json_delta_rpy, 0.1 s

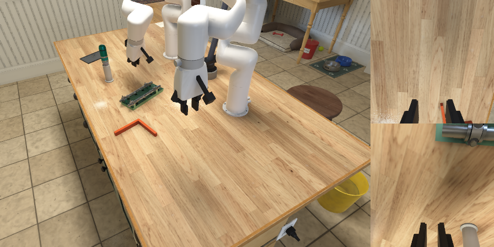R 380 -136 127, -2 -38 -92, 89 42 -19, 14. L 423 500 269, 0 0 -100, 100 7 0, 34. Camera 769 1074 771, -38 -65 -66, -87 50 0

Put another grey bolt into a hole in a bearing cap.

{"right": {"position": {"x": -6.0, "y": -21.0, "z": 2.1}, "rotation": {"roll": 2.5, "pitch": 1.9, "yaw": -1.9}}, "left": {"position": {"x": 0.0, "y": -0.1, "z": 0.0}}}
